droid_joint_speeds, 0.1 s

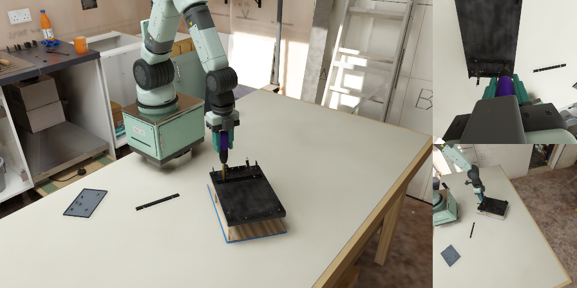R joints 6 23 -2 126 2 31 14, 371 -77 220, 0 0 -100, -38 -93 0, 34. Camera 1074 -875 838, -59 64 -50, 75 66 -3

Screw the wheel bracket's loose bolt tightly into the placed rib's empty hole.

[0.00, 0.00, 0.00, 0.00, 0.00, 0.00, 0.00, 0.74]
